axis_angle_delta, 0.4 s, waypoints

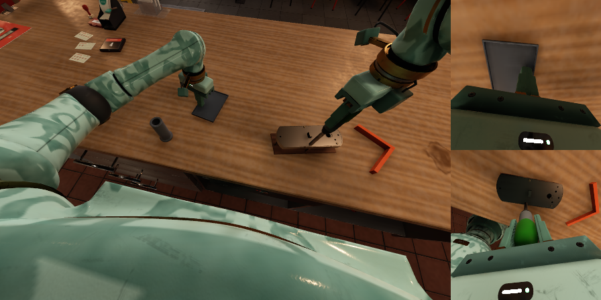R 439 -200 192, -1 0 -100, 60 -80 0, 35. L 552 201 22, 0 0 -100, 33 94 0, 0. Base. Camera 170 13 485, 40 9 -91, 23 -97 0

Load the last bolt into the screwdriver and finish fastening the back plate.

right position: 0.0 0.0 0.1; gripper: 2.5
left position: 0.6 -0.5 -0.1; rotation: -0.81 -0.54 0.22 0.1; gripper: 0.0
base: 0.0 0.0 0.0
